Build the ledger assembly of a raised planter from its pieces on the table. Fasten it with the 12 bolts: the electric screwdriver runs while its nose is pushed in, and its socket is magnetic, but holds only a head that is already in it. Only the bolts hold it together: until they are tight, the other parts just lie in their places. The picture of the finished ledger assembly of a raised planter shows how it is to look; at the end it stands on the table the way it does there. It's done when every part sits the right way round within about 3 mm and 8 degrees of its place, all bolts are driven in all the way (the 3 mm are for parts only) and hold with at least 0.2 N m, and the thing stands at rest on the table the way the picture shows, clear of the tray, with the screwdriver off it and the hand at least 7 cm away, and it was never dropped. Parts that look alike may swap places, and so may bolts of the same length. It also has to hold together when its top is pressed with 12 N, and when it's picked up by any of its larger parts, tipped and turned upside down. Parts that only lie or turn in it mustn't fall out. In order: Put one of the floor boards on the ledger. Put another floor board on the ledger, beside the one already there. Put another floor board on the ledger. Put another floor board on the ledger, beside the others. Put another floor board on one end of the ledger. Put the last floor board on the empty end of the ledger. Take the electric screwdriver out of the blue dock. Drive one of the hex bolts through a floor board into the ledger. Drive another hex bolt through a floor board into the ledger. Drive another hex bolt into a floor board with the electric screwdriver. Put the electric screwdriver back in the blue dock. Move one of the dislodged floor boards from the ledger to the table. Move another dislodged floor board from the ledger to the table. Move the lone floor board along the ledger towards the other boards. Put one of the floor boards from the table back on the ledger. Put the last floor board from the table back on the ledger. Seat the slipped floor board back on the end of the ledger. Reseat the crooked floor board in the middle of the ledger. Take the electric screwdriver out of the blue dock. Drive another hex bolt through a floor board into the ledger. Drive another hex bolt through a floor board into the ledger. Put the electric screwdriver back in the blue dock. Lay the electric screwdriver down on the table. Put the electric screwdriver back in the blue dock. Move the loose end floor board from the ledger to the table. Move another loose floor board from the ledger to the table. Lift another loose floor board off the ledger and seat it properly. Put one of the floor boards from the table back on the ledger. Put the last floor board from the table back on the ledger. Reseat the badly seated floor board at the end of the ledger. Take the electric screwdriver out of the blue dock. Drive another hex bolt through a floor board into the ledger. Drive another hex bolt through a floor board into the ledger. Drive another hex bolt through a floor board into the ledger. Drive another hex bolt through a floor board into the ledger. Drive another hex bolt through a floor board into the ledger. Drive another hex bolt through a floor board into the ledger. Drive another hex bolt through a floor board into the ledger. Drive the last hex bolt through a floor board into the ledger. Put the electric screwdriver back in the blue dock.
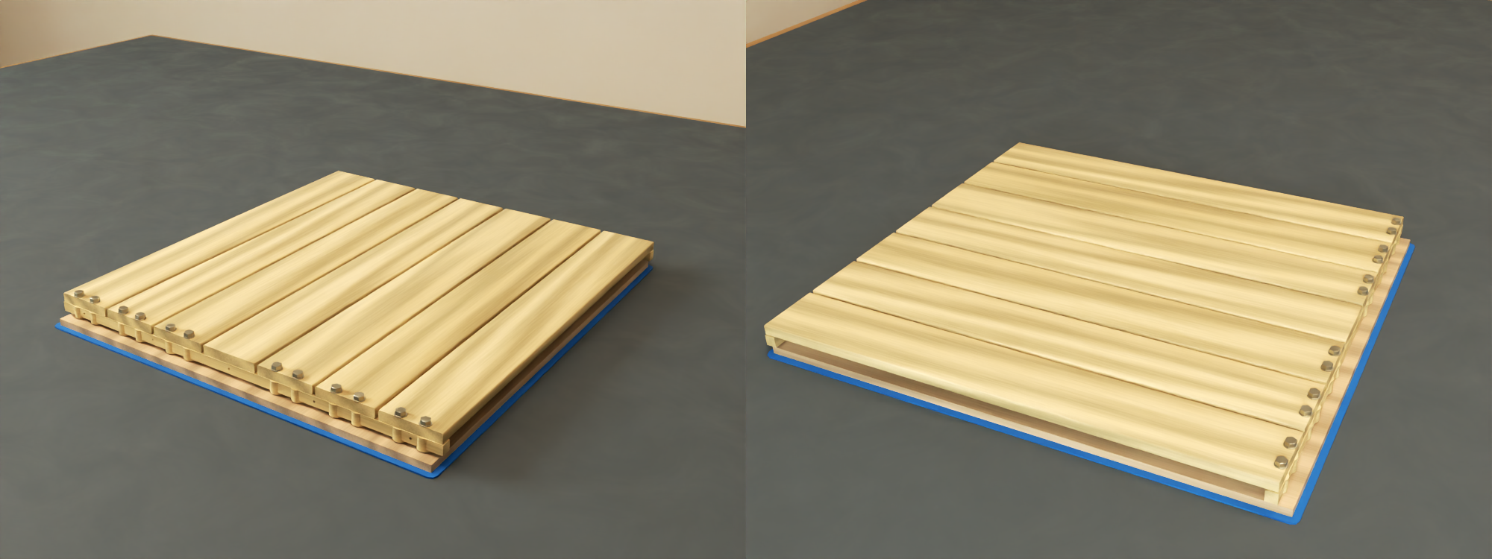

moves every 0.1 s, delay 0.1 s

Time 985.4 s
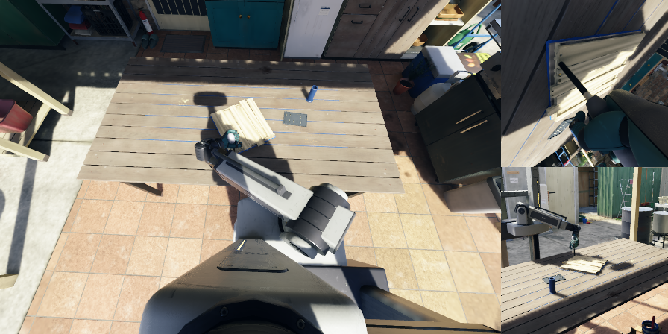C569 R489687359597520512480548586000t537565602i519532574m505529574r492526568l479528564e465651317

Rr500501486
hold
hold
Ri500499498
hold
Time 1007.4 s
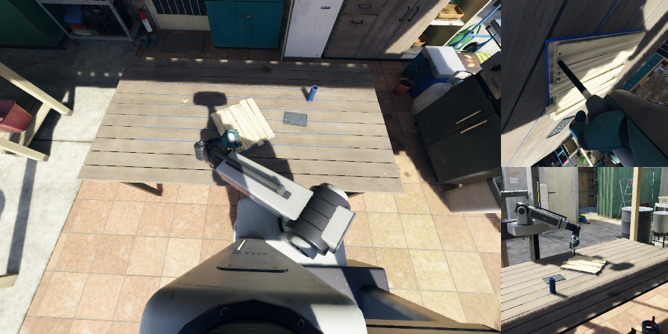C569 R493690356597519512480548586000t537565601i519532573m505529574r492526568l479528564e469654314

hold
Rl503499492
hold
hold
hold
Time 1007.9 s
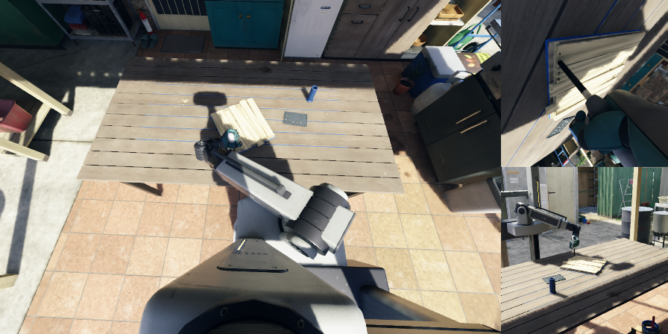C569 R493690356597519512480548586000t537565601i519532573m505529574r492526568l479528564e469654314

hold
hold
hold
hold
hold
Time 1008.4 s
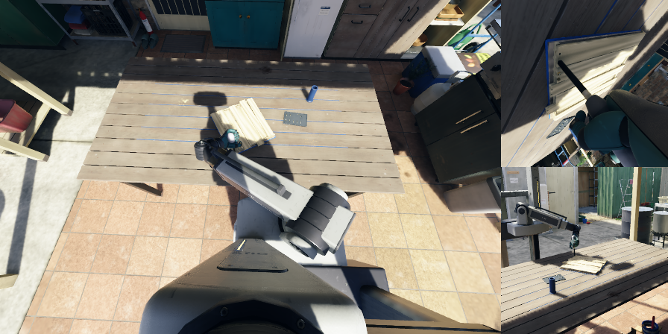C569 R493690356597519512480548585000t537565601i519532573m505529574r492526568l479528564e469654314

hold
hold
hold
Rt497506497l503500492
hold
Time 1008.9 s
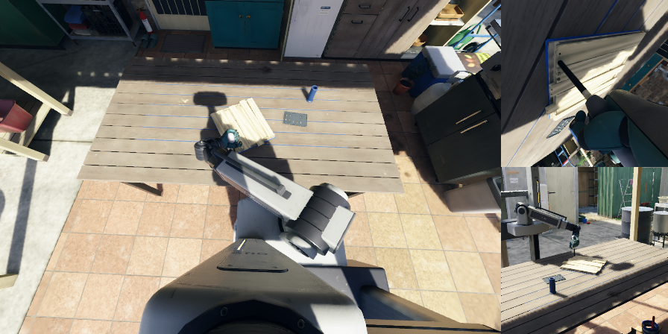C569 R493690356597519512480548586000t537565601i519532573m505529574r492526568l479528564e469654314

hold
Rl504500492
Ri500498498
hold
hold
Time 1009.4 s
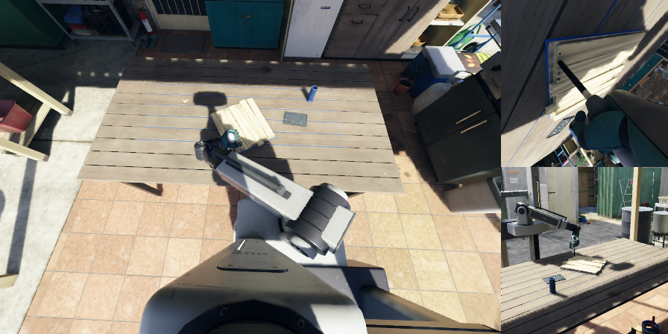C569 R493690356597519512480548586000t537565602i519531574m505529574r492526568l479528564e469654314

R502500502
R502500503l503501492
R503500503i500499498
R503500504
hold
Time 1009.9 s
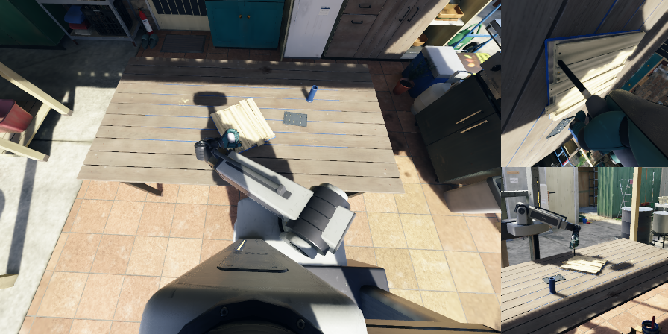C569 R494690356597519513480548585000t537565602i519531574m505529574r492526568l479528564e470654314

Ri501500498
hold
Rl503500492
hold
hold
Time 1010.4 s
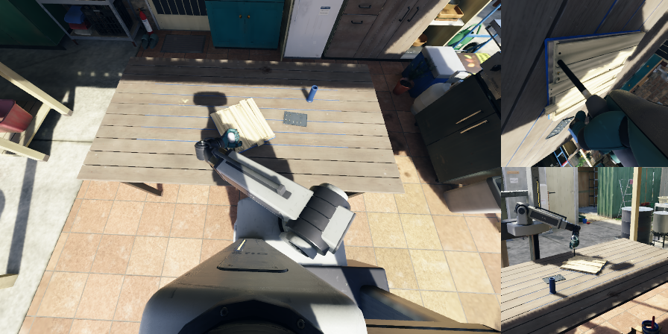C569 R494690356597519513479548585000t537565602i519531573m505529574r492526568l479528564e470654314

hold
hold
Rl504499492
hold
hold
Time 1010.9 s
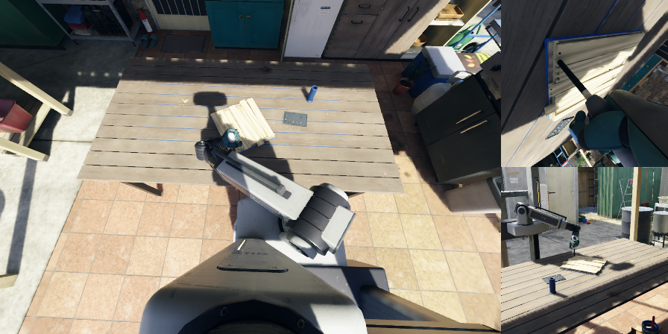C569 R494690356597519513479548585000t537565602i519531573m505529574r492526568l479528564e470654314

hold
hold
hold
hold
Rl503500492
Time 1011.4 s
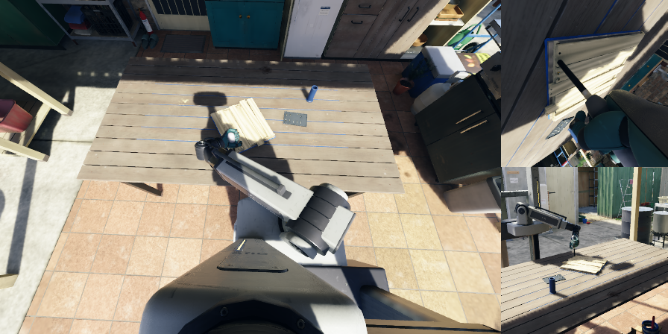C569 R494690356597519513479548585000t537565602i519531573m505529574r492526568l479528564e470654314

Ri500499499
hold
hold
hold
hold
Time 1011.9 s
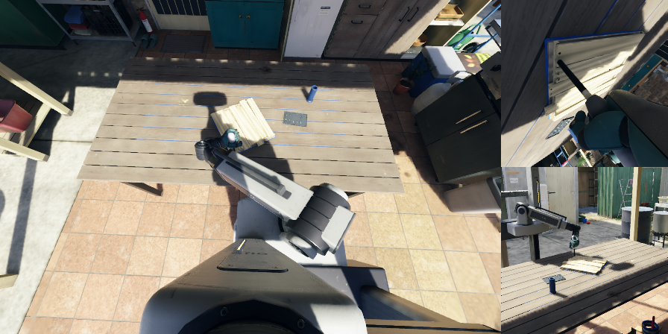C569 R494690356597519513479548585000t537565602i519531574m505529574r492526568l479528564e470654314

hold
hold
Ri500500498
hold
hold
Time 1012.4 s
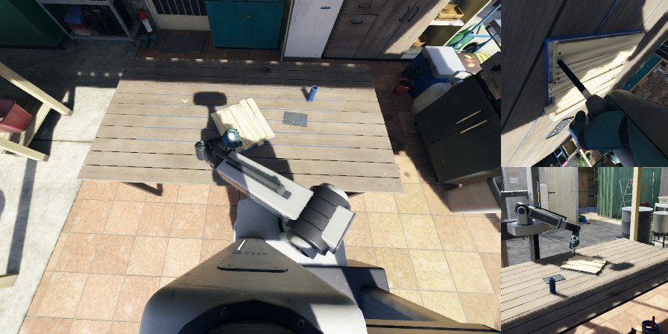C569 R494690356597519513479548585000t537565602i519532573m505529574r492526568l479528564e470654314

hold
hold
hold
hold
Ri501499499l503500491
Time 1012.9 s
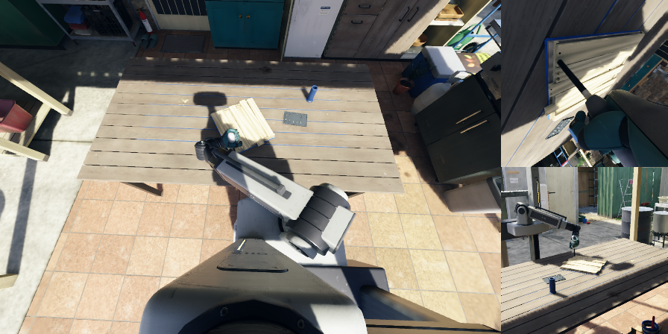C569 R494690356597519513479548585000t537565602i519532573m505529574r492526568l479528564e470654314

hold
hold
hold
hold
Rr501501484
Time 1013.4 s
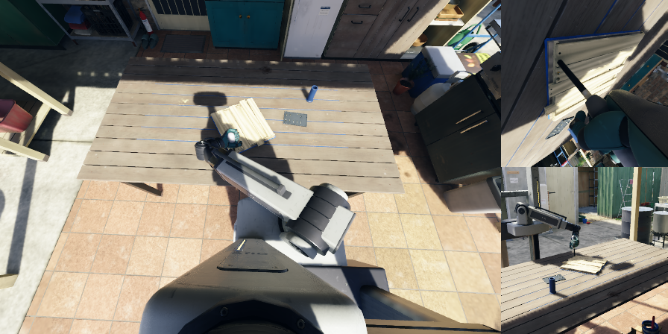C569 R494690356597519513479548585000t537565602i519531574m505529574r492526568l479528564e470654314

hold
hold
hold
hold
Rl504500491
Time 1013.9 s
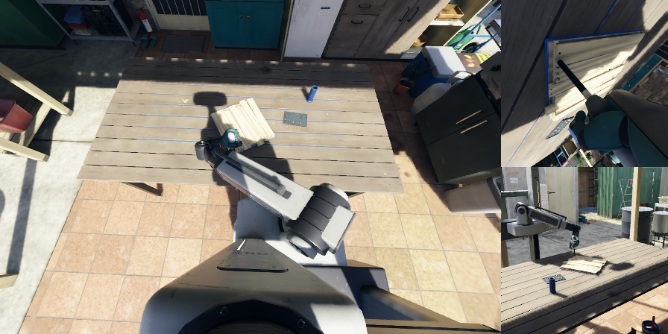C569 R494690356597519513479548585000t537565602i519531574m505529574r492526568l479528564e470654314

hold
hold
hold
Ri500499498
hold
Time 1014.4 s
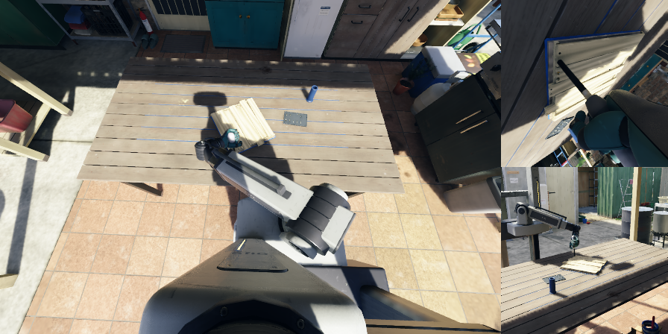C569 R494690356597519513479548585000t537565602i519531574m505529574r492526568l479528564e470654314

hold
R503500503
R503500504
R503500504
R503501504
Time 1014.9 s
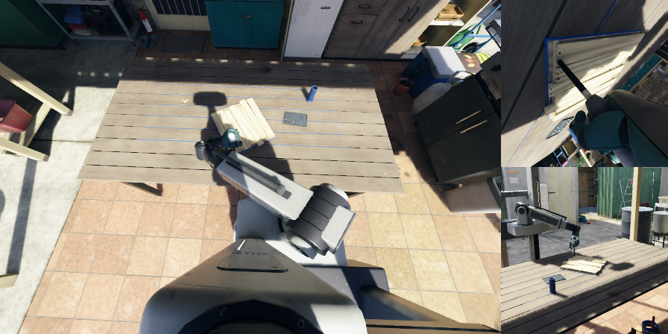C569 R494690357597519513479548585000t537565602i519531573m505529574r492526568l479528564e470654314

R503501505
Ri500500499r500502484
Rl503500491
hold
hold
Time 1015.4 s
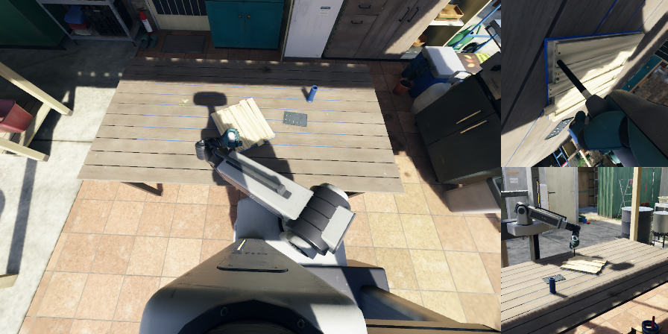C569 R494690357597519514478548585000t537565602i519532574m505529574r491526568l479528564e470654315

hold
hold
Rr501502484
hold
hold
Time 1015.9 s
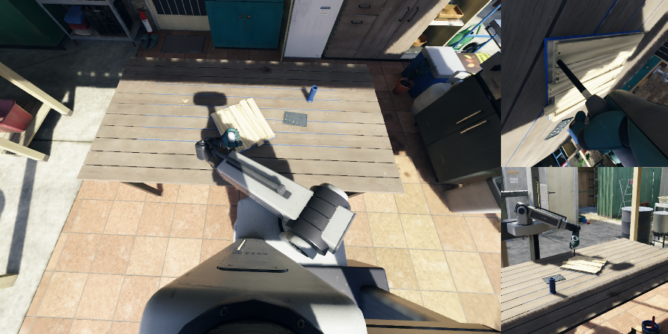C569 R494690357597519514478548585000t537565602i519532574m505529574r491526568l479528564e470654315

hold
hold
Rl504500491
hold
Ri501499499
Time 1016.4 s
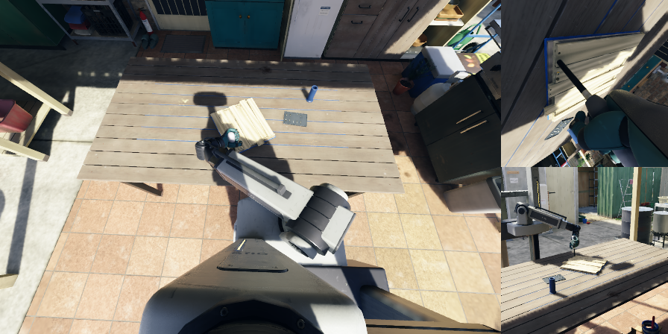C569 R494690357597519514478548585000t537565602i519532574m505529574r492526568l479528564e470654315

hold
hold
hold
Rt497507496
hold
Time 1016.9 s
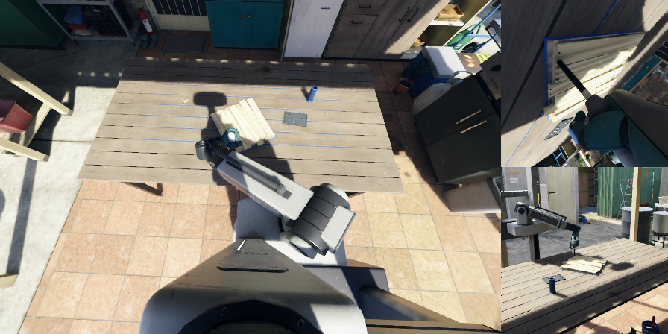C569 R494690357597519514478548585000t537565602i519531574m505529574r492526568l479528564e470654315

hold
hold
Ri500500498
hold
hold
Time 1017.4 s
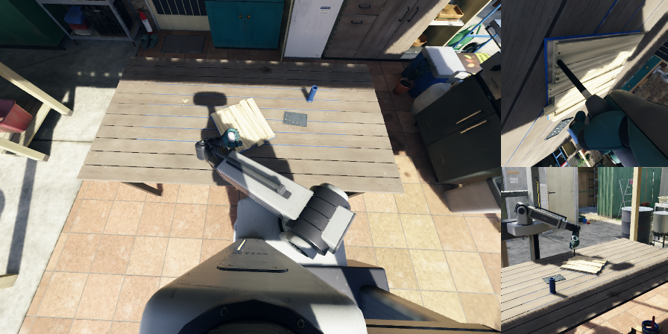C569 R494690357597519514478548585000t537565602i519531573m505529574r492526568l479528564e470654315

hold
hold
hold
hold
hold
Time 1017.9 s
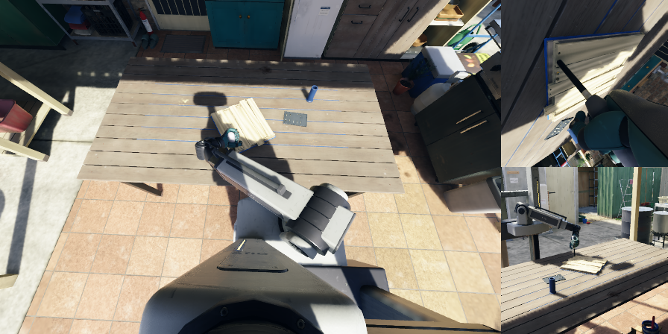C569 R494690357597519514478548585000t537565602i519532573m505529574r492526568l479528564e470654315

hold
Ri501499499
hold
hold
hold
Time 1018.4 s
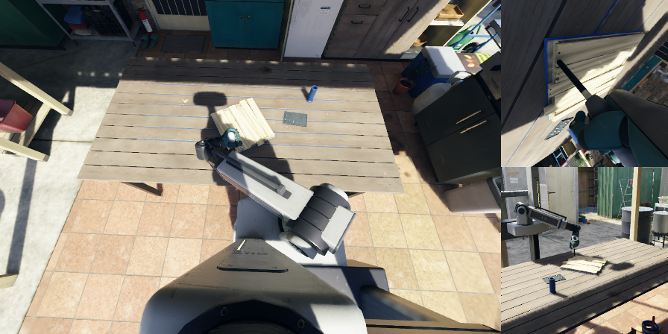C569 R494690357597519514478548585000t537565602i519531574m505529574r492526568l479528564e470654315

hold
hold
Ri500499498r501502484
hold
Rl503499491
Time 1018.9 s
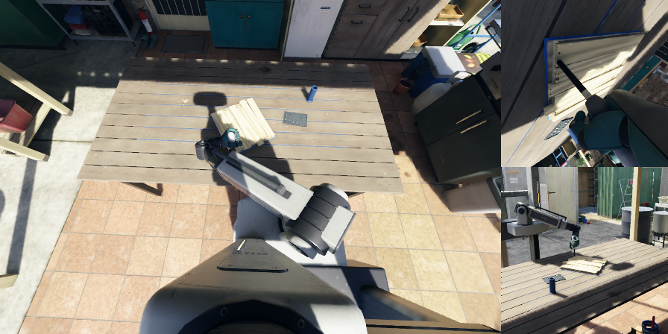C569 R494690357597519514478548585000t537565602i519531574m505529574r492526568l479528564e470654315

hold
hold
Rt498508495
hold
hold
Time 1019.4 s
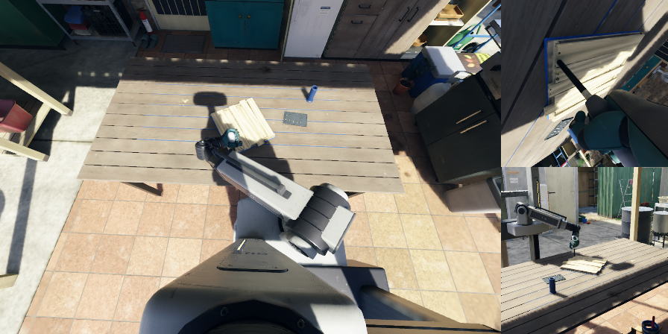C569 R494690357597519514478548585000t537565602i519531573m505529574r492526568l479528564e470654315

hold
Ri500500499l504500491
hold
hold
hold
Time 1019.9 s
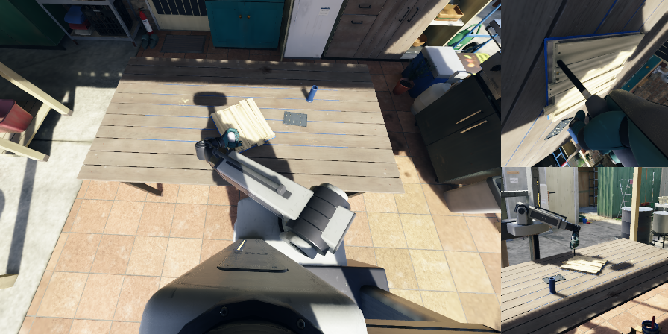C569 R494690357597519514478548585000t538565601i519532573m505529574r492526568l479528564e470654315

Rt497507496
hold
hold
R504501503501503501500t496507496
R503502503500503501500l503500490
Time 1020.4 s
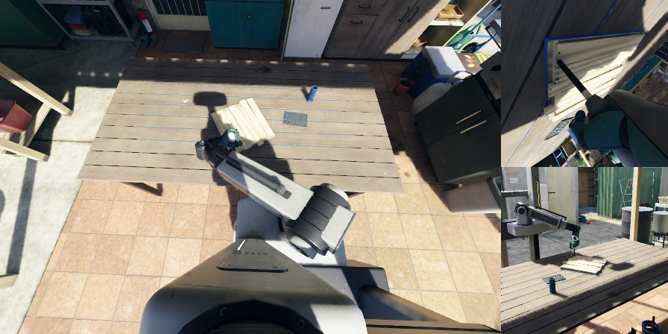C569 R494690357597519514478548585000t538566601i519532573m505529574r492526568l479528564e470654315

R503502503499503501500
R503502503
R503502503500502501500l504501491
hold
hold
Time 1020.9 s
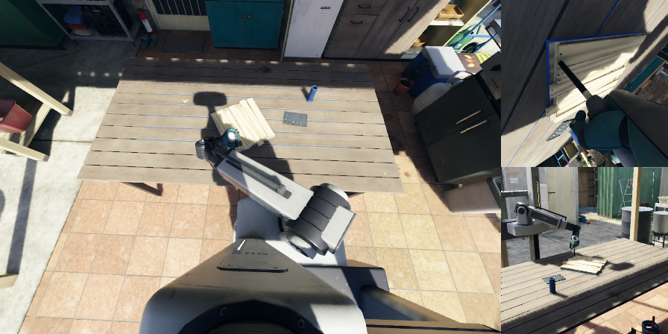C569 R494690357597520513478550584000t537566601i519532574m505529574r492526568l479528564e470654315

Rt497506497
hold
Ri501499498
hold
hold
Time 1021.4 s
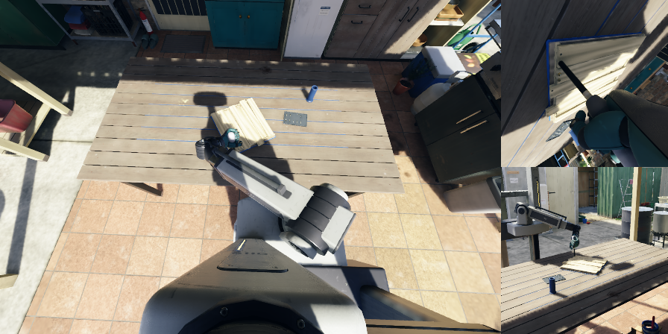C569 R494690357597520513478550584000t537566602i519532574m505529574r492526568l479528564e470654315

Rt497506497
hold
hold
Rt497506497i500498498
R503502502500503501500
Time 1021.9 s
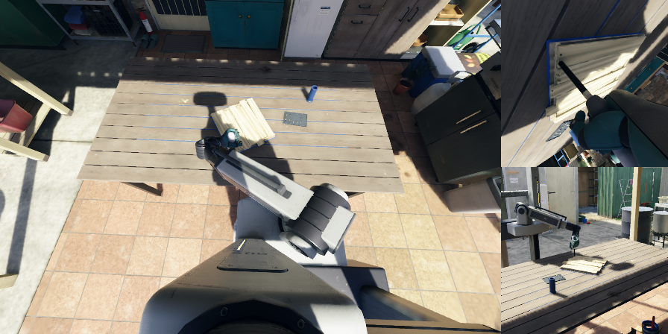C569 R494690357597521513478550584000t537566602i519532574m505529574r492526568l479528564e470653315

R503502502499503501500
R503502502498502501500t497506496l503500492
R503502502498502501500i500499498
R503502502498502501500
Rt497505497r500502485
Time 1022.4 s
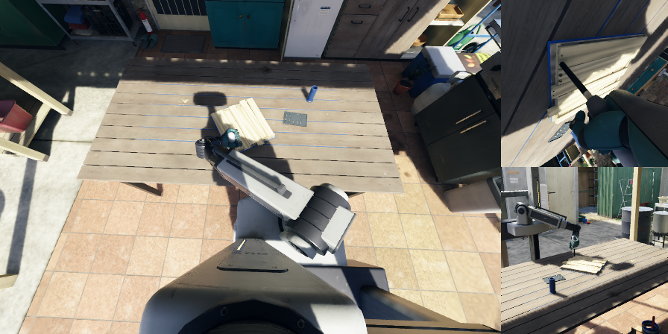C569 R494691357597522512478552583000t537566602i519531574m505529574r492526568l479528563e470653316

Rl504501493
hold
hold
hold
Rl503500494
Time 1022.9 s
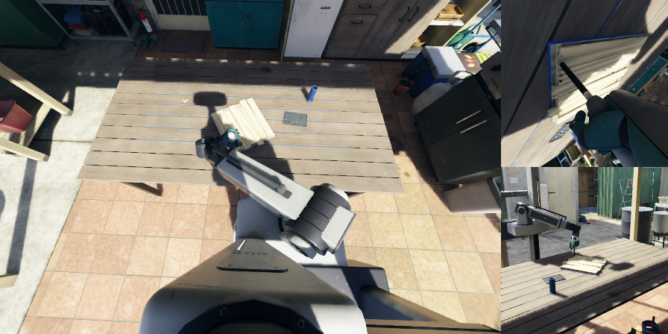C569 R494691357597522512478552583000t537566602i519531574m505529574r491526568l480528563e470653316

hold
hold
Rt497504497i500499497
hold
Rr501502486
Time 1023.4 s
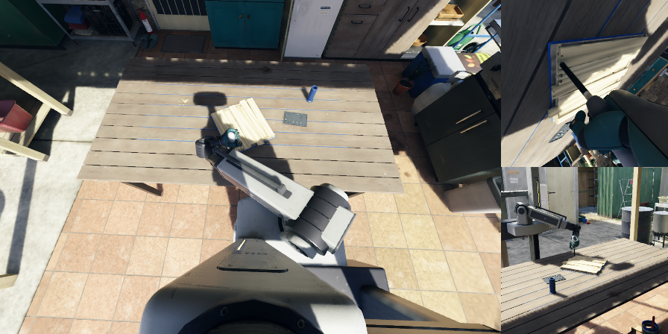C569 R494691357597522512478552583000t537565601i519531574m505529574r491526568l479528563e470653316

Rl504501495
hold
hold
hold
hold
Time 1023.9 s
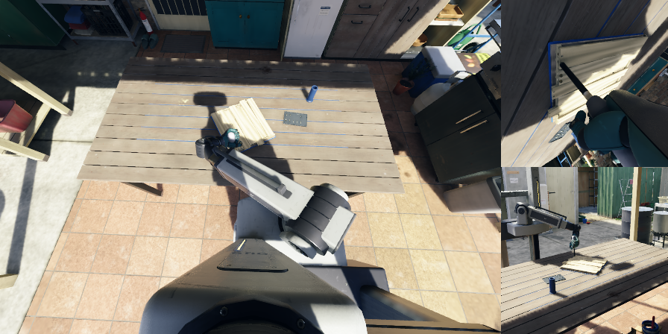C569 R494691357597522512478552583000t537565601i519531574m505529574r492526568l480528563e470653316

Rt497504498l504500496
Rl503500496
Rl504500496
Rl503500496
Rr501502487
